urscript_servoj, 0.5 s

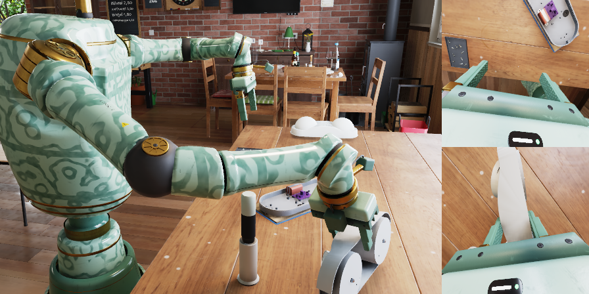R joints 65 42 -57 65 95 -77 -13, 639 -328 126, 35 25 -90, 74 -67 10, 50. L joints 93 53 -83 110 116 -108 71, 488 245 251, 15 -1 -99, -35 -93 -4, 110. Torso joints 332. Base. Camera 374 -967 542, 2 95 -32, 100 -2 -2
servoj([1.1277, 0.7403, -0.9872, 1.1427, 1.6593, -1.3385, -0.2324]) # right
rq_move(139) # right
servoj([1.6152, 0.9216, -1.4482, 1.9253, 2.0287, -1.8903, 1.2366]) # left
rq_move(0) # left
set_torso([0.332])
set_base([0.000, 0.000, 0.0000])

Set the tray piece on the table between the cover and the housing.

servoj([1.2668, 0.7980, -0.9748, 1.2576, 1.7775, -1.5506, -0.0698]) # right
rq_move(162) # right
servoj([1.6852, 0.8782, -1.4650, 1.9246, 2.1162, -1.9076, 1.3985]) # left
set_base([0.000, 0.000, -0.0001])
